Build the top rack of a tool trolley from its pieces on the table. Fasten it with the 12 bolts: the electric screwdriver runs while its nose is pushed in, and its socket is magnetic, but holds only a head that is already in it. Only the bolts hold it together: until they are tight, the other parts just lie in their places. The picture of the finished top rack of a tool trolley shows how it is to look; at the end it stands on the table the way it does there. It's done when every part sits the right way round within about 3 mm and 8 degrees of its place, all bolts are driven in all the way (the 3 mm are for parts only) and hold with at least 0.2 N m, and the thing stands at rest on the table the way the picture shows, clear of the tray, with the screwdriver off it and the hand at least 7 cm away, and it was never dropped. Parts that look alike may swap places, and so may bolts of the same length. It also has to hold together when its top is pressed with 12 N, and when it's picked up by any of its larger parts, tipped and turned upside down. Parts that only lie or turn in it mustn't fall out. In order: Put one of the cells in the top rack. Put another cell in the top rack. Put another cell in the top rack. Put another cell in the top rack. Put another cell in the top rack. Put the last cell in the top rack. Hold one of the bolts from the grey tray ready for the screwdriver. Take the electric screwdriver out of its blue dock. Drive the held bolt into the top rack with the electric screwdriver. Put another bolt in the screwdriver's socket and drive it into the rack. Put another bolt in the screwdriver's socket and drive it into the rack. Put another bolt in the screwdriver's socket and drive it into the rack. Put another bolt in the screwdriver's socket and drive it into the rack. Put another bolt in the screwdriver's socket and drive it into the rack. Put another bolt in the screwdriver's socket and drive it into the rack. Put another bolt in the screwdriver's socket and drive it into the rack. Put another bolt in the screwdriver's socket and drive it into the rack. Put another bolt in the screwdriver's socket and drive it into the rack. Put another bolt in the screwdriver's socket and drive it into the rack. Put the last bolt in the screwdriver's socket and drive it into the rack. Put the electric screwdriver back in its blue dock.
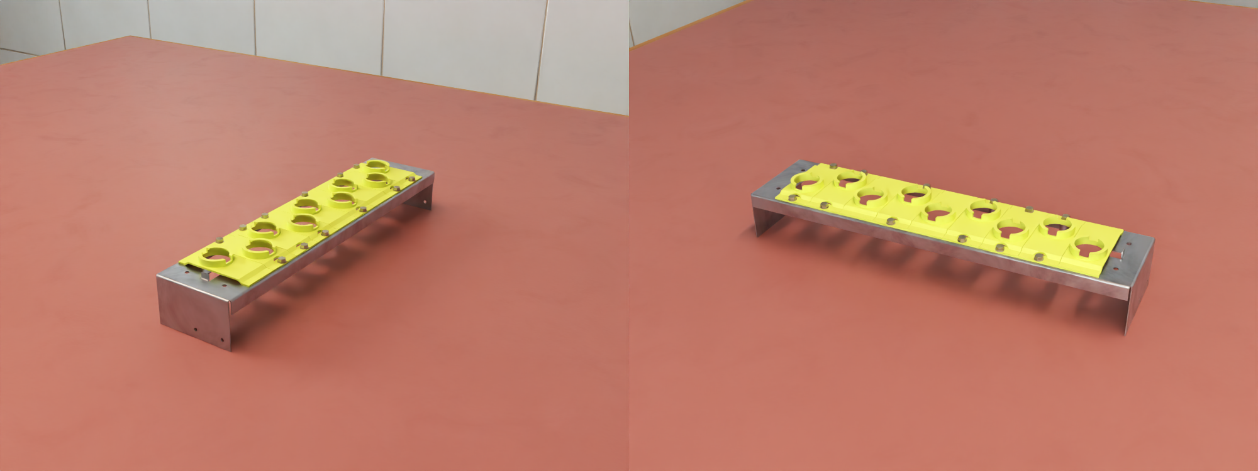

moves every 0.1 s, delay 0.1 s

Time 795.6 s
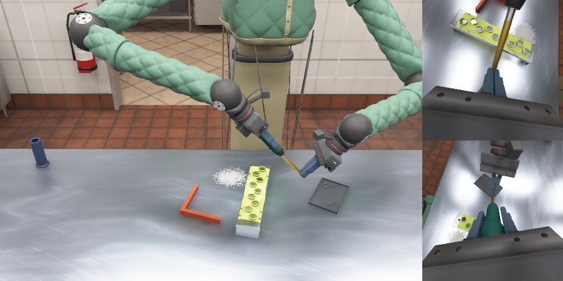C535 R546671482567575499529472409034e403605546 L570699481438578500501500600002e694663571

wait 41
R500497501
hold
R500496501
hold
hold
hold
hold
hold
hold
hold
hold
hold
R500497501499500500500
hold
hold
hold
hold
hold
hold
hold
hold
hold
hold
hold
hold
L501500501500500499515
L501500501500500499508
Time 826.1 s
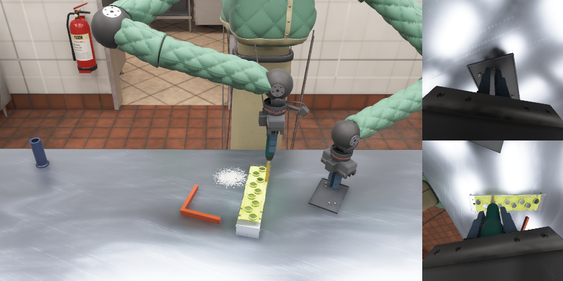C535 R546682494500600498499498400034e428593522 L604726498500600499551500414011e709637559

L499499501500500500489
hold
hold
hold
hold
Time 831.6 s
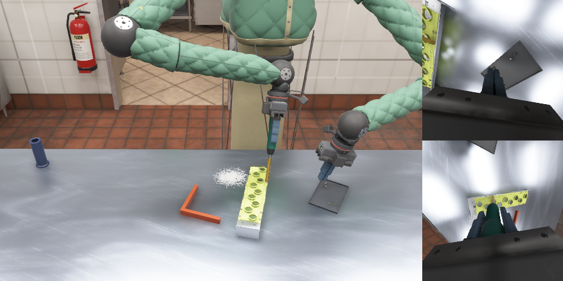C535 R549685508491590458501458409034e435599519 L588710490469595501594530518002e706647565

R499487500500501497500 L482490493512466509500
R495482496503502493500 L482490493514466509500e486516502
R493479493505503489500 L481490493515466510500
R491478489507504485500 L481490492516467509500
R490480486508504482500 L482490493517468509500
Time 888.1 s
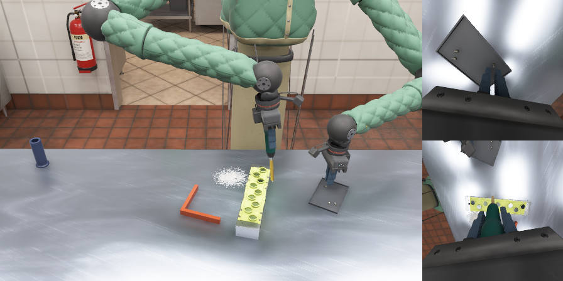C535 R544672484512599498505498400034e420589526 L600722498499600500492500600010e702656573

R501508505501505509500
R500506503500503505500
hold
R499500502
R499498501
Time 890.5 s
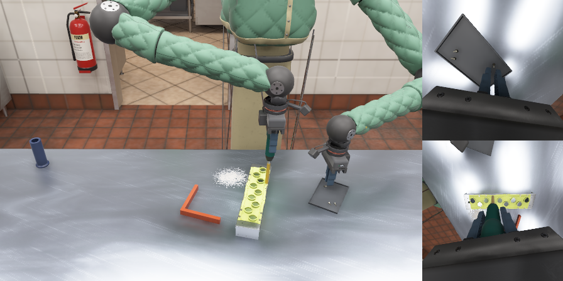C535 R545677485500600498499498400034e428589521 L600722498499600500492500600010e702656573

hold
hold
hold
hold
hold
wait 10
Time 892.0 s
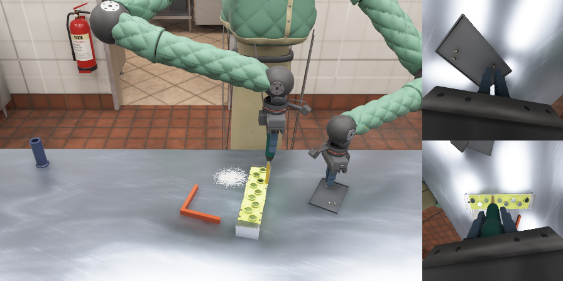C535 R545677485500600498499498400034e428589521 L600722498499600500492500600010e702656573

hold
hold
hold
hold
hold
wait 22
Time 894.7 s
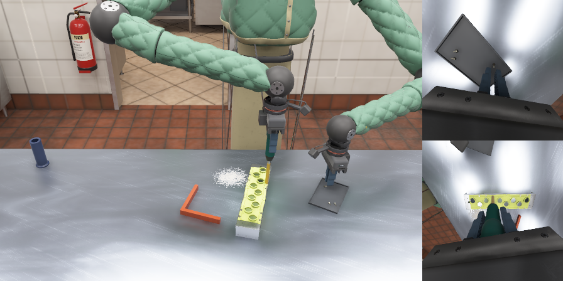C535 R545677485500600498499498400034e428589521 L600722498499600500492500600010e702656573

hold
hold
hold
hold
hold
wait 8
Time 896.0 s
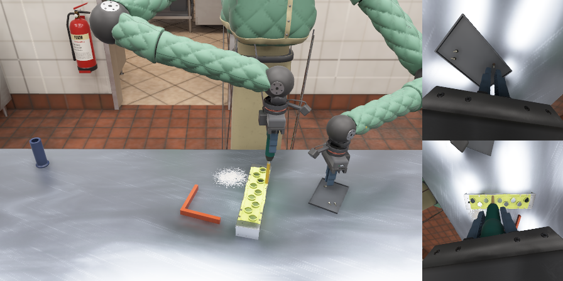C535 R545677485500600498499498400034e428589521 L600722498499600500492500600010e702656573

hold
hold
hold
hold
hold
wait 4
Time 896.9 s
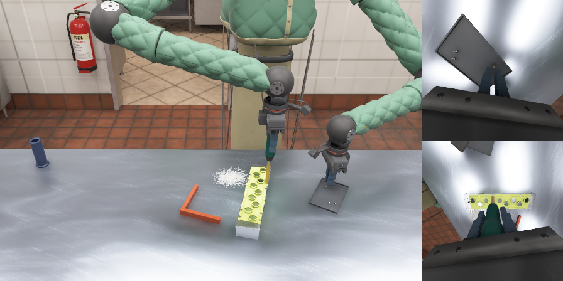C535 R545677485500600498499498400034e428589521 L600722498499600500492500600010e702656573

hold
hold
hold
hold
hold
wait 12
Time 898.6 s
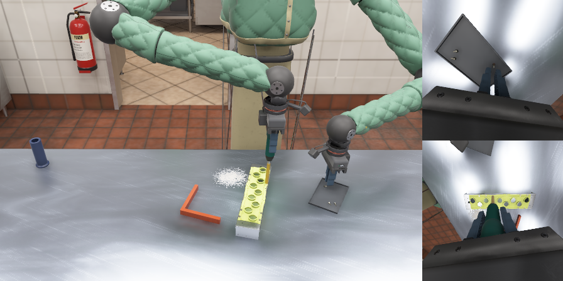C535 R545677485500600498499498400034e428589521 L600722498499600500492500600010e702656573

R499500501 L500501502
R499503501 L500503502500499500500
R499505501 L500506502500498500500
R499505501 L500506502500498500500e497503497
R498503501e503502498 L500506502
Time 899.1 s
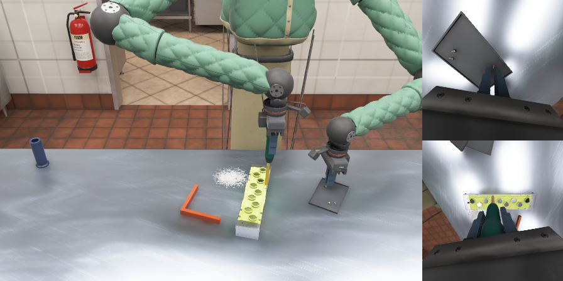C535 R545679485500600498499498400034e428591521 L600725499499600500490500599010e702657573

R498502500 L500505501
R499500500 L499503501
R500500501 L500502501499499500491
R501499501
R501499502 L500499501500500500500
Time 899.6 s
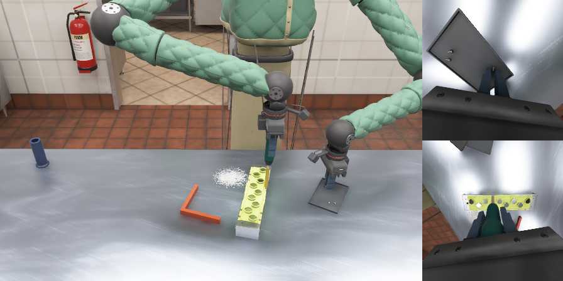C535 R545680485500600498499498400034e428591521 L600726499499600500489500599000e702658574

R501499503
R499499504
R498499503 L499499501
R497499502
R497499501
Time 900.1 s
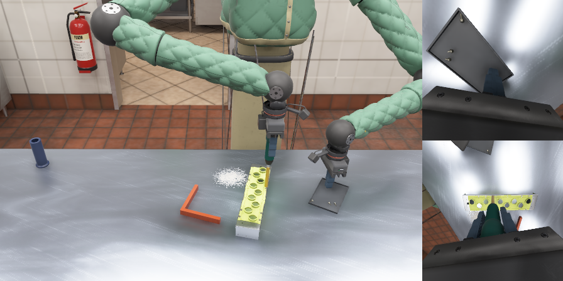C535 R544680486501600498499498400034e428591521 L600726499499600500489500599000e701658573

R498499500
hold
R500499500
R500500501
hold
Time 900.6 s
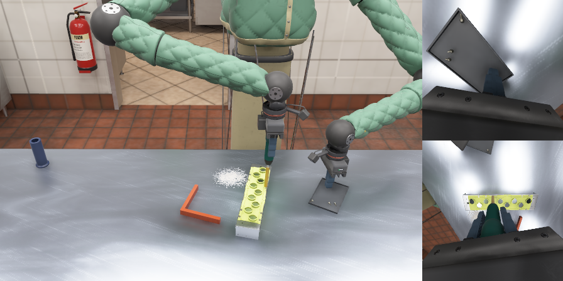C535 R544680485500600499499499400034e428591521 L600726499499600500489500599000e701658573

hold
R500501500
hold
hold
R499500501
hold
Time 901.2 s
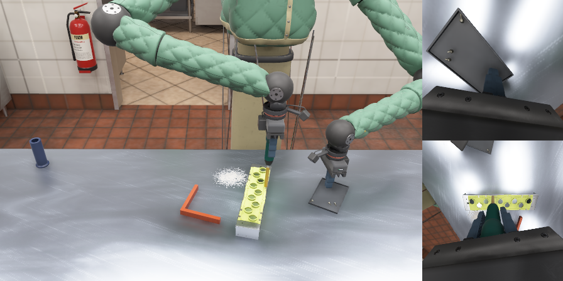C535 R544681485500600499499499400034e428591521 L600726499499600500489500599000e701658573

hold
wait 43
L500499501500500500514
L500499501500500500510
hold
hold
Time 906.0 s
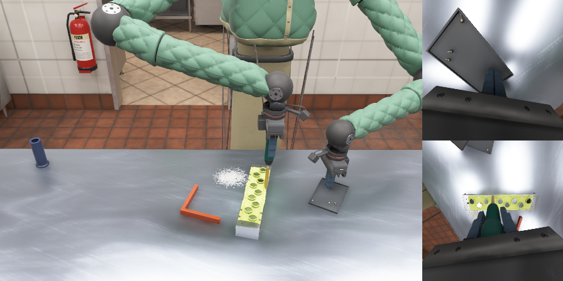C535 R544681485500600499499499400034e428591521 L600726499499600500489500599012e701658573

R500499501
R500498501 L499498501
R500497501 L499496501
R500497501 L499493501
L500491501
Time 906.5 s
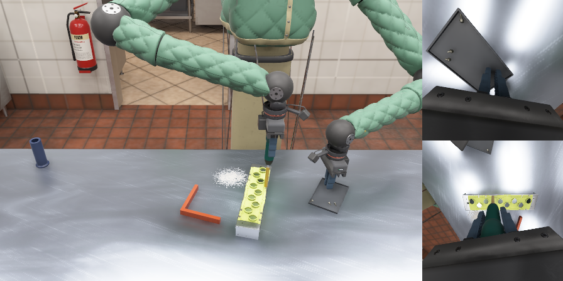C535 R544680485500600499499499400034e428591521 L600726499499600500489500599010e702658573

R500498502 L500490501
L499491501
R499499502 L499493501500500499503
R498499501
R498499500
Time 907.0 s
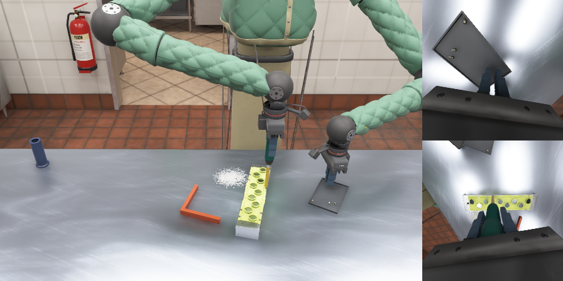C535 R545680485500600498499498400034e428591521 L600722499499600500489500599010e702657573

R498499499 L499499500500500500497
R499499499
R501499499
R502499501 L500498501
R501499502
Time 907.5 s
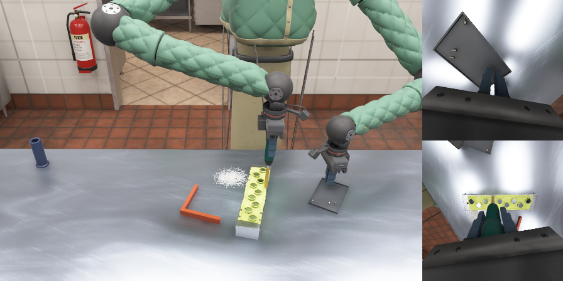C535 R544681485500600499499499400034e428591521 L600722499499600500489500599009e702657572

R500499504
R499500503
hold
R499500501
R500501500
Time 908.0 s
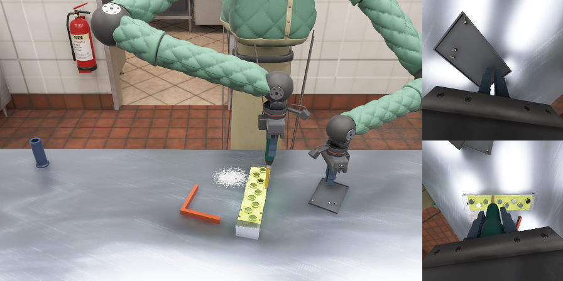C535 R545680485500600498499498400034e428591521 L600722499499600500489500599009e702657572

R501501500
hold
hold
hold
hold
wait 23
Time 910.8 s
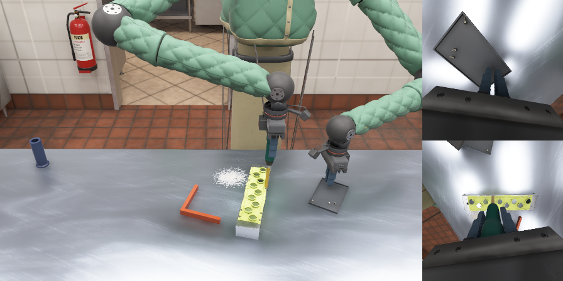C535 R545680485500600499499499400034e429591521 L600722499499600500489500599009e702657572

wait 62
R500499501
R500498501
R499497502
R499497502
R498497502
R497498502
hold
R499499500
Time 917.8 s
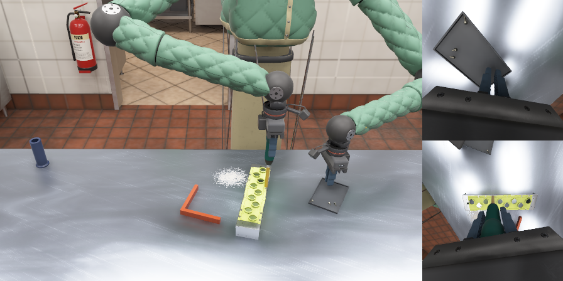C535 R544680485500600498499498400034e428591521 L600722499499600500489500599009e702657573

R501498499
R502498500
R501498502
R500498503
R499498503
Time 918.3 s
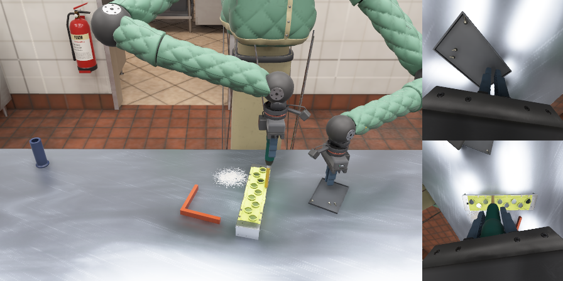C535 R545681485500600498499498400034e428591521 L600722499499600500489500599009e702657572

R498498502
R497499501
R498499500
R499498500
R500497500
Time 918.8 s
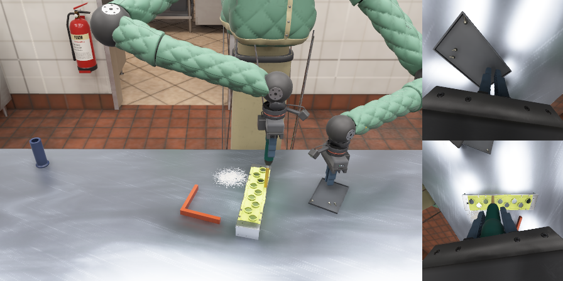C535 R544681485500600498499498400034e428591521 L600722499499600500489500599009e702657573

R501498501
R501499501
R501499501
hold
hold
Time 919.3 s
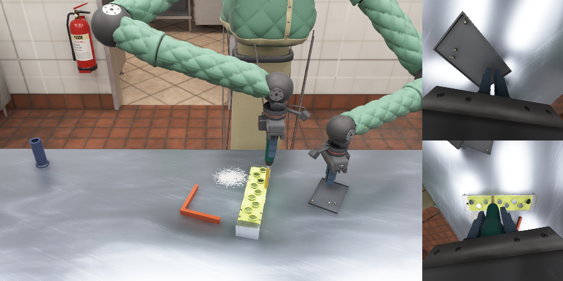C535 R545681485500600498499498400034e428591521 L600722499499600500489500599009e702657573

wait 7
R499498502
R499500502
R498500502
R498500501
R499499500
R501498500
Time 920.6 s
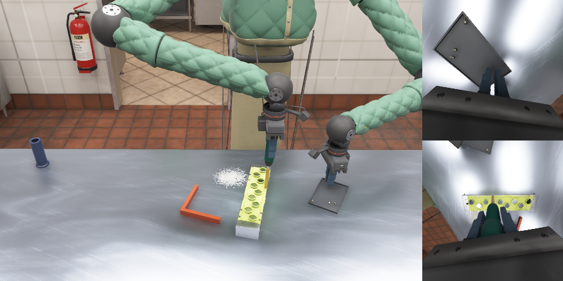C535 R544682485501600498499498400034e428592521 L600722499499600500489500599009e702657573

hold
R501498502
hold
R500498503
R499498502
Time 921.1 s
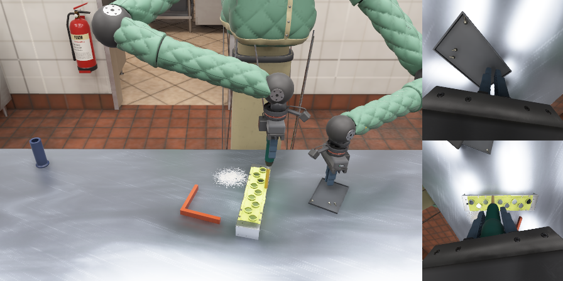C535 R545682485500600498499498400034e429592521 L600722499499600500489500599009e702657572

hold
R499499501
hold
R500499500
hold
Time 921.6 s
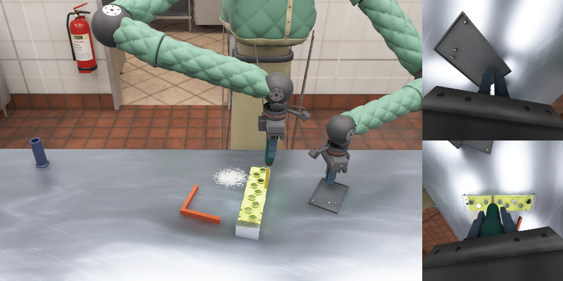C535 R545682485500600498499498400034e429592521 L600722499499600500489500599009e702657573

R500499501
hold
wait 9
R499501501
R499502501
R499503501
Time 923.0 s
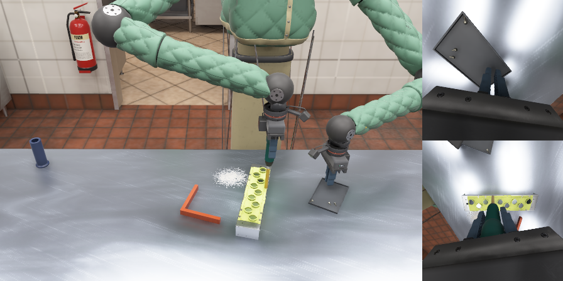C535 R545682485500600498499498400034e429592521 L600722499499600500489500599009e702657572

hold
R500503501
hold
hold
hold
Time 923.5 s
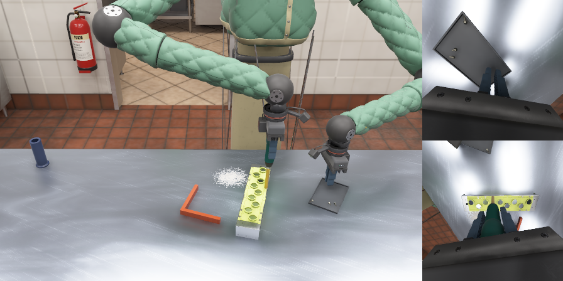C535 R545682485500600499499499400034e429592521 L600722499499600500489500599009e702657572

R499502502
hold
hold
hold
hold
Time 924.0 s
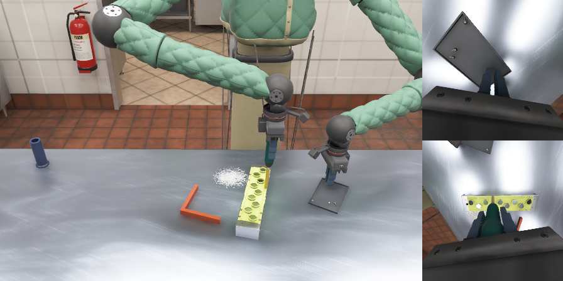C535 R545683485500600498499498400034e429592521 L600722499499600500489500599009e702657572

R500502501
hold
R499502502
R499502502
hold
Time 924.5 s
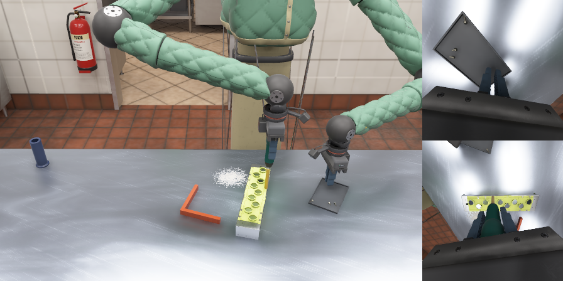C535 R545683485500600498499498400034e429592521 L600722499499600500489500599009e702657572

R499502501
hold
hold
hold
R499502501
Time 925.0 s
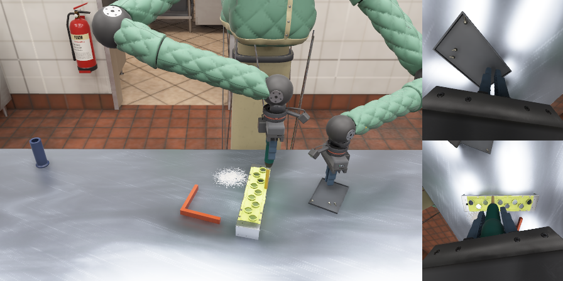C535 R545683485500600498499498400034e429593521 L600722499499600500489500599009e702657572

hold
hold
hold
hold
hold
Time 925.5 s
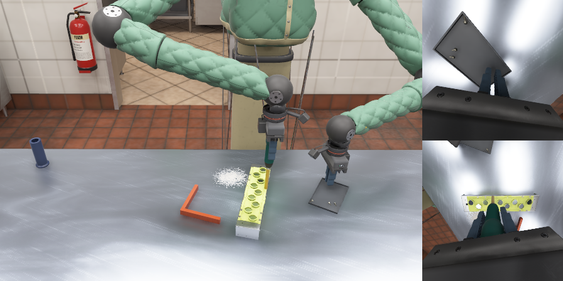C535 R545683485500600499499499400034e429593521 L600722499499600500489500599009e702657572

hold
hold
hold
hold
hold
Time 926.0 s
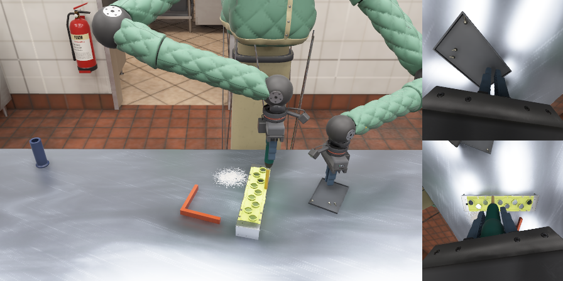C535 R545683485500600499499499400034e429593521 L600722499499600500489500599009e702657572

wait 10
R499501502499500499500
R499500505497500499500
R500499508494500500500e500499500
R501499512492500501500
R502501514490500502500
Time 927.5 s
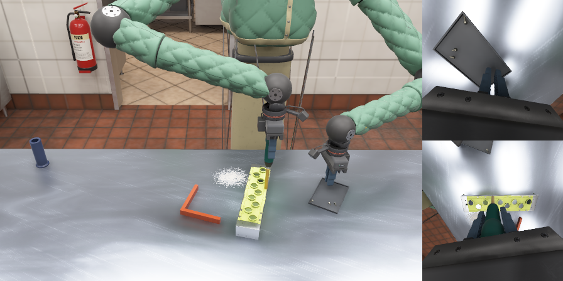C535 R545683487500600493499493400034e428592522 L600722499499600500489500599009e702657573

R503503517488500503500
R504503518488500503500
R504504517488500503500
R504504517488500502500
R503503516489500501500
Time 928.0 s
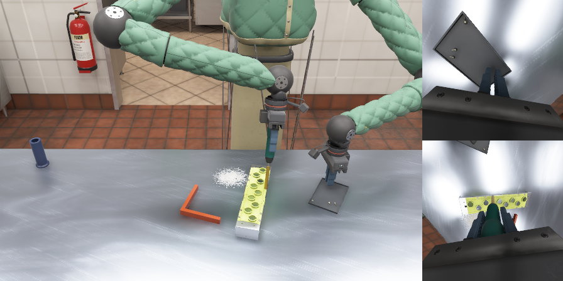C535 R546684494494596471500471404034e430593521 L600722499499600500489500599009e702657572

R502502514492500501500
R502499511495500501500
R501495508497500501500
R500491504
R500490503e502494497
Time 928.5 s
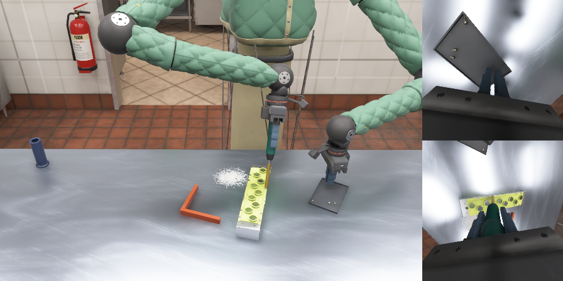C535 R548685499492590458501458409034e432597520 L600722498499600500489500599009e702657572

R500491501
R499493501
hold
R499497501500500500500
hold
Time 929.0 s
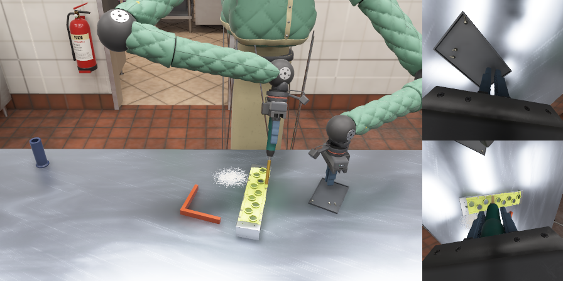C535 R548682500492590458501457410034e432594519 L600722499499600500489500599009e702657572

hold
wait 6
L500495501
L501491501
L503482501e503492496
L505473502
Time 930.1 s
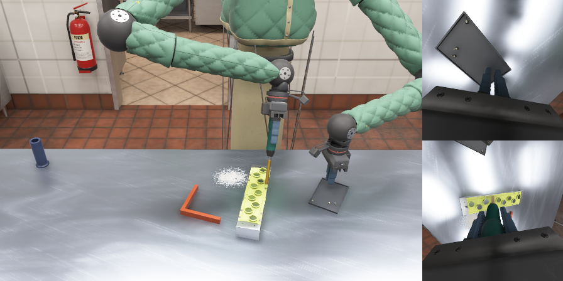C535 R548682500492590458501458409034e432594519 L601719499499600500489500599009e703656572

L507463503
L510458504
L512454503e513483494
L513455502500500500500
L513457502
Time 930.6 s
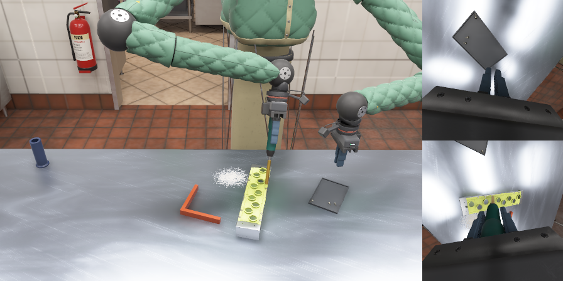C535 R548682500492590458501458409034e432594519 L606699500499600500489500599009e710647571

L514458502
L512465502
L510473503e508487496
L507484503
L504490502
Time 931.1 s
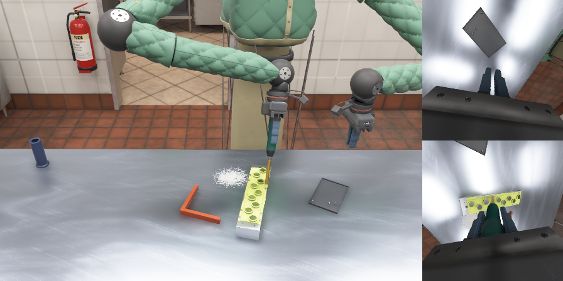C535 R548682500492590458501458409034e432594519 L612683500499600500489500599009e716640571

L501495501
hold
hold
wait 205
L498500500500501500500
L497504498500502500500
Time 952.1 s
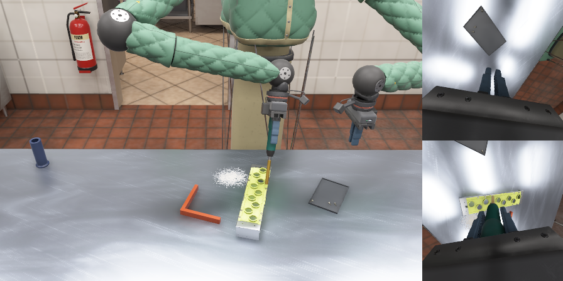C535 R548682500492590458501458409034e432594519 L613682500499600500490500599009e717640571

L496511493500505500500
L493520487500510500500
L490528481499514500505
L487535476499518500500
L486538474500520500504
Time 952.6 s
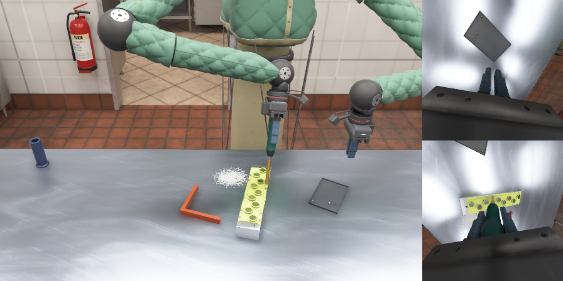C535 R548682500492590458501458409034e432594519 L610692494499600500505500600010e713642569

L485541472500521500500e475509479
L486540473499520500500
L487539474499520500500
L488536479499517500500
L490528484499513500500
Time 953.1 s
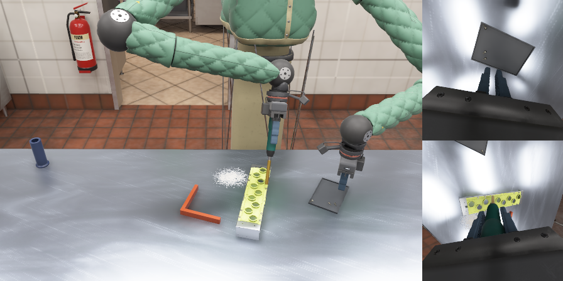C535 R548682500492590458501458409034e433594519 L602715479499600501542500591013e700648559

L493521490499509500500
L497511495499505500505
L499506499
L500501500
L499499501500500500500
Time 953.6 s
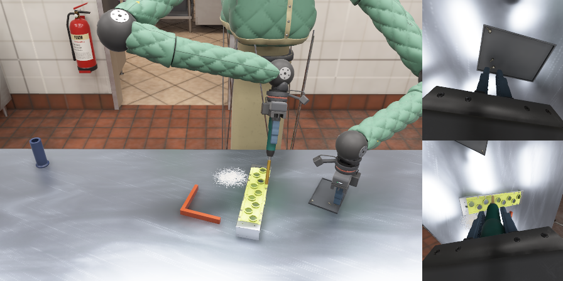C535 R548682500492590458501458409034e432594519 L601722475500600500550500586018e696650557

L499498500500500500497
hold
hold
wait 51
L499500502500499500500
L498502502500498500500e495501496
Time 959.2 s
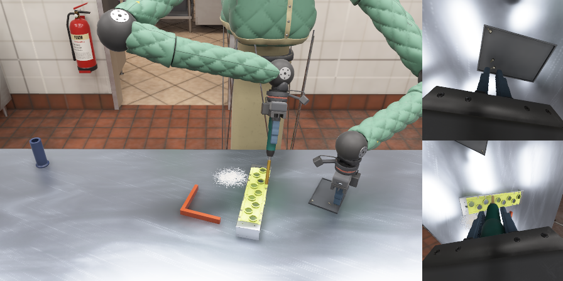C535 R548682500492590458501458409034e432594519 L601722475499600500550500586015e696650557

L497505502500497500500
L497506502499497500500
L498506502
L499505501500499500500
L499503501
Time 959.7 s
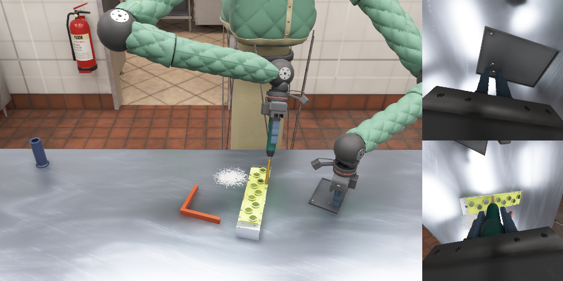C535 R548682500492590458501458409034e432594519 L600725476499600500547501588015e695651558

hold
L500500501
L500499501500500500492
L500499501
hold
